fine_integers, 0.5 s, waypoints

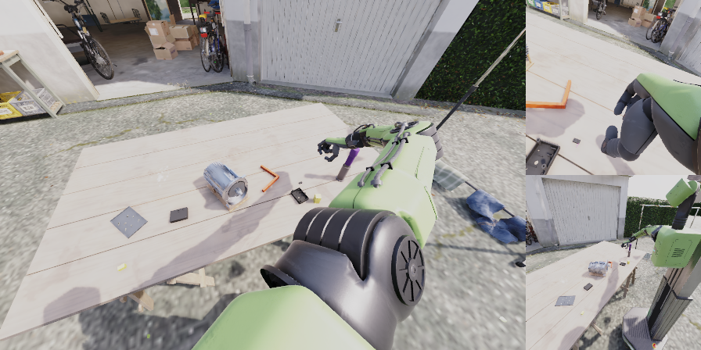R 292 -692 186, 16 31 -94, 93 -37 4, 11, tips 18 29 106, 18 65 108, 7 44 74, -10 40 66. Base. Head -48 50. Camera 102 -57 767, 43 -48 -76, -74 -67 0
29221,-69153,18611,-24237,-16517,-4711,1056,1751,2897,10633,1762,6542,10776,651,4363,7412,-991,4017,6619,0,0,0,-8376,8708

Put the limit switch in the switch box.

29178,-69230,5871,-24231,-16509,-4714,1036,1778,2912,10671,1731,6470,10781,651,4369,7428,-991,4028,6649,5,0,-1,-8361,8719
